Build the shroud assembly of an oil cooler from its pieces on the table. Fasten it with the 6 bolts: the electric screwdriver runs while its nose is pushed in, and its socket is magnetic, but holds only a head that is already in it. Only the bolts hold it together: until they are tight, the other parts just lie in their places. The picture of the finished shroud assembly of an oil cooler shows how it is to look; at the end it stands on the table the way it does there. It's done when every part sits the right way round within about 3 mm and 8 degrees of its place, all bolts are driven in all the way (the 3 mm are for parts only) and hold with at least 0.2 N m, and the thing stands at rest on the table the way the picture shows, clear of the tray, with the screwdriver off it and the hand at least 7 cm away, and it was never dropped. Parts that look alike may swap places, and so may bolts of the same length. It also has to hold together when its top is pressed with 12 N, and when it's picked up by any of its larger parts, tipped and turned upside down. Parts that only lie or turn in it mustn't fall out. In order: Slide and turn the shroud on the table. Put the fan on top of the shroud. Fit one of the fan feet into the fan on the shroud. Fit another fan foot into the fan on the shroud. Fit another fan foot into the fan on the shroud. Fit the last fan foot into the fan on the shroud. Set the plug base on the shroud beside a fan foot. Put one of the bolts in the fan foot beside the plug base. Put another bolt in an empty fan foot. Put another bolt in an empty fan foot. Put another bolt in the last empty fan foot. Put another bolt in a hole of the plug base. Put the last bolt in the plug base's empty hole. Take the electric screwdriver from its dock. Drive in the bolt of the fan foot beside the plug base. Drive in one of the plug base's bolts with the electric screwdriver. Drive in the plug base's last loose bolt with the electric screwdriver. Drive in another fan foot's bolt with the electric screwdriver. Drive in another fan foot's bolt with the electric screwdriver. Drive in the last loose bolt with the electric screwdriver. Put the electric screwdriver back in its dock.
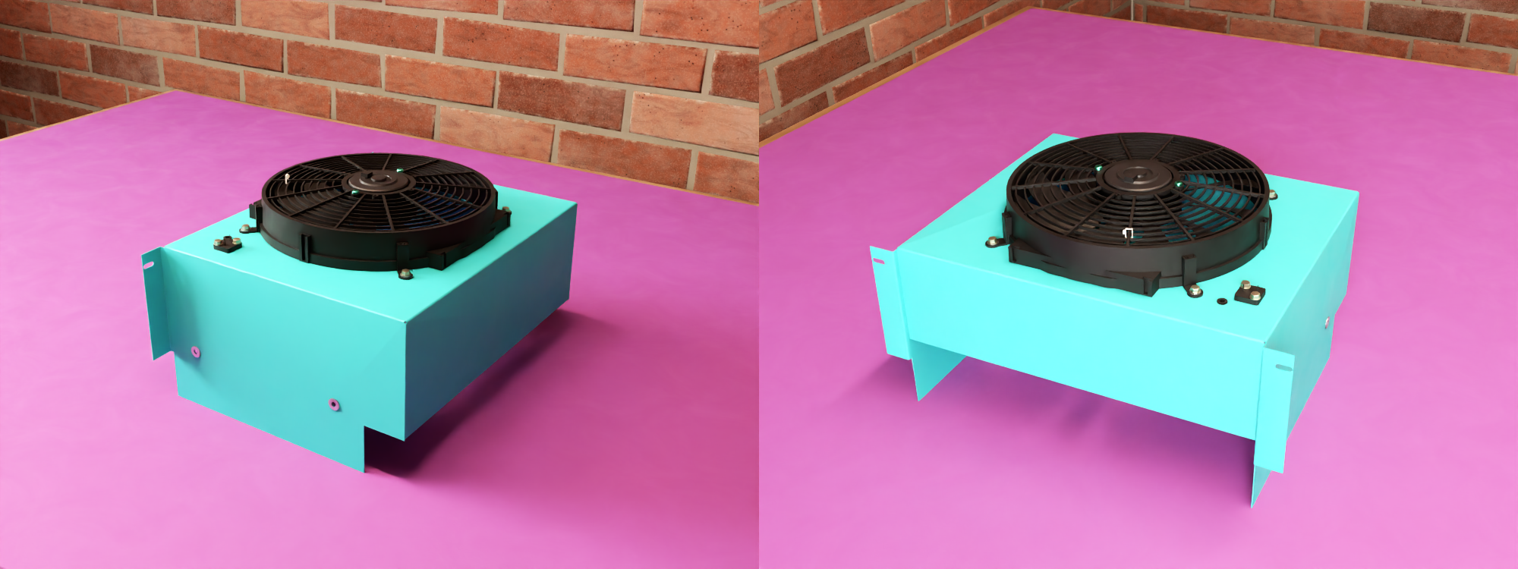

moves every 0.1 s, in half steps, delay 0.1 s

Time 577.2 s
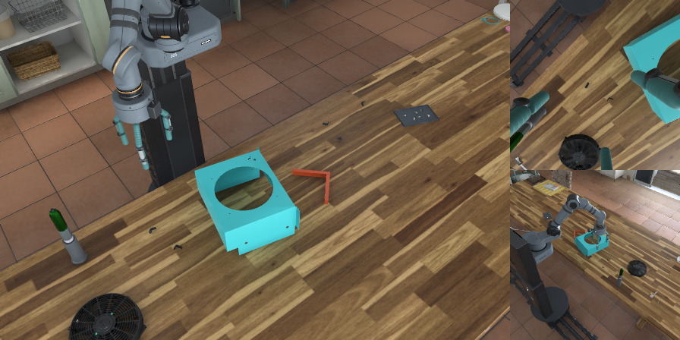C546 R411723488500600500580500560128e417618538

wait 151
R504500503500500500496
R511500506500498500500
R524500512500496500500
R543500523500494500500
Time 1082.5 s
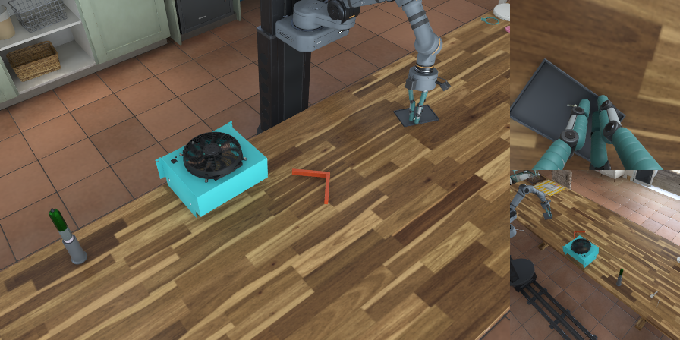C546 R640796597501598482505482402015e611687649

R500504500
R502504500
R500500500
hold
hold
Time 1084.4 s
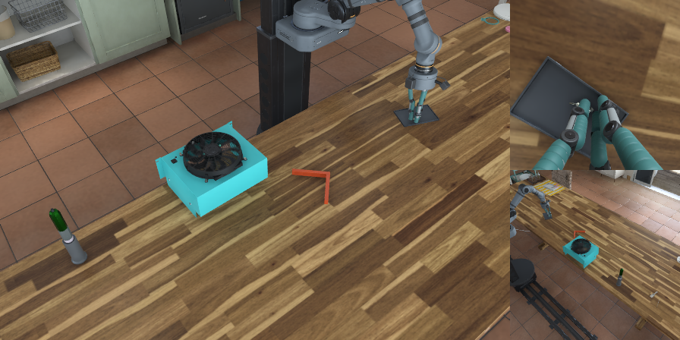C546 R640796599501598482505482402015e612687649

R500500500500500500491
hold
R500502500
hold
hold
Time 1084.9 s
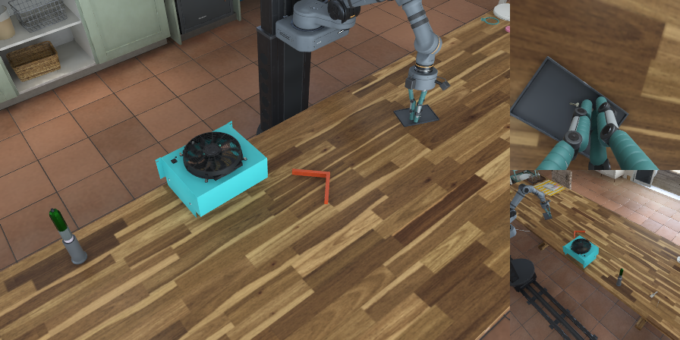C546 R640796599501598482505481402009e612687649

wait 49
R500500500
R500498500
R500494500
R500486500
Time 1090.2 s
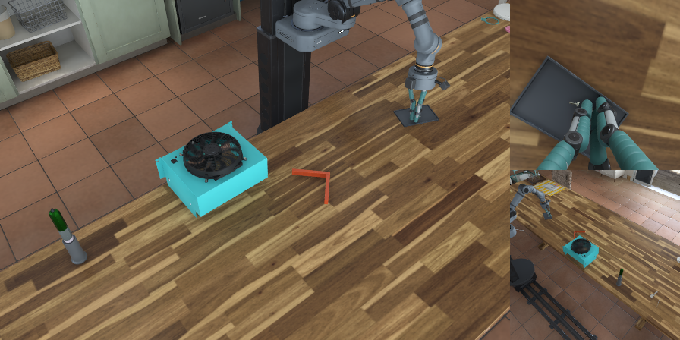C546 R640796599501598482505482402008e612687649

R502482500
R502482500
R500486500
R500492500
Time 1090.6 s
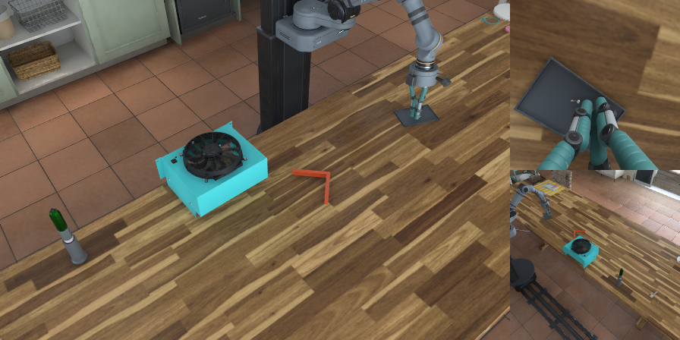C546 R640792599501598482505481402008e611685651

hold
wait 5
R500498500
R500490500
R498480502
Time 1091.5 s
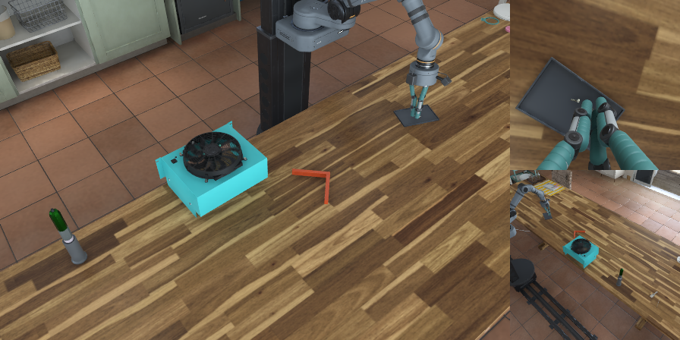C546 R640792599501598482505482402008e611684651

R491462509499494496500
R479446519495488491500
R467432529494484487500
R461424538492480485500
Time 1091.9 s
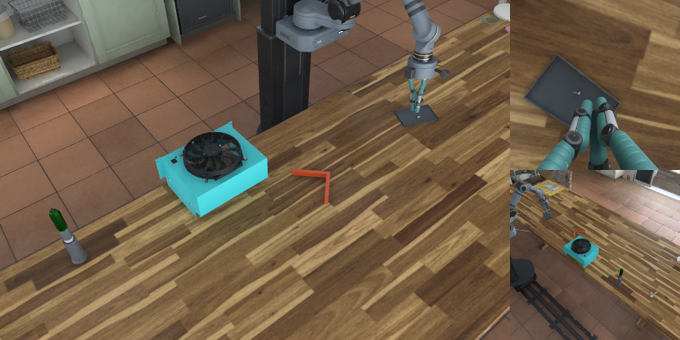C546 R638784601505598480509479403008e606677655

R459420540493478483500
R457420540493478483500
R457422540493478483500
R459422540495478483500
